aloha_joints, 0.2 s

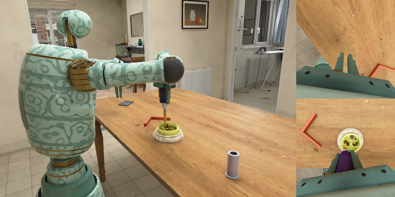R joints 106 42 -90 108 -123 113 17, 488 -175 185, 0 0 -100, 23 -97 0, 32. L joints 94 63 -86 125 121 -109 147, 421 269 131, 0 0 -100, 77 -64 0, 13. Torso joints 246. Base. Camera -106 -1048 486, 48 84 -26, 86 -50 -4
[1.640, 1.106, -1.494, 2.188, 2.104, -1.910, 2.567, 0.11, 1.846, 0.727, -1.563, 1.888, -2.148, 1.965, 0.292, 0.29, 0.246, 0.000, 0.000, 0.000]

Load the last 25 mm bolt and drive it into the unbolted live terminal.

[1.639, 1.106, -1.494, 2.188, 2.103, -1.909, 2.567, 0.11, 1.842, 0.722, -1.564, 1.881, -2.150, 1.961, 0.292, 0.20, 0.246, 0.000, 0.000, 0.000]
